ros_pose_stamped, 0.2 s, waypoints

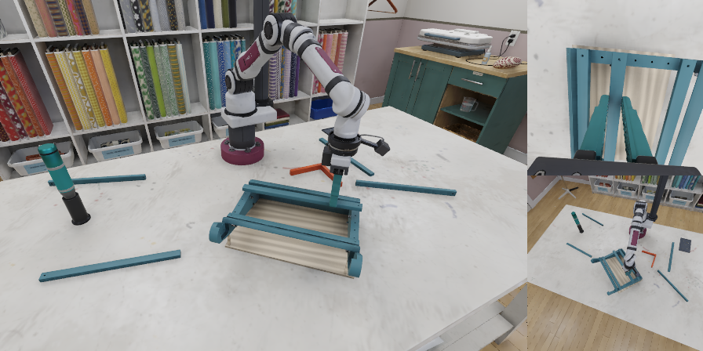R 501 53 123, 0 1 -100, 75 -67 0, 18. Camera 926 -336 564, -75 35 -56, 42 91 0
pose: {position: {x: 0.5007, y: 0.0533, z: 0.1235}, orientation: {x: -0.913, y: -0.408, z: -0.003, w: 0.002}}
gripper: {position: 0.0184}

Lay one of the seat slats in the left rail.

pose: {position: {x: 0.5005, y: 0.0519, z: 0.1147}, orientation: {x: -0.913, y: -0.408, z: -0.002, w: 0.002}}
gripper: {position: 0.0000}
